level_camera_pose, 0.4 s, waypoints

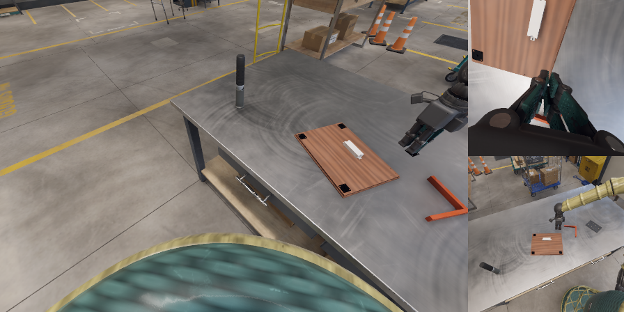R 548 428 405, -1 100 0, 94 1 33, 5. Camera 564, 0 77 64, 100 0 0
R637607351499600500594501533005

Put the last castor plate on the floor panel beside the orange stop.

R637625351500600500595500533005
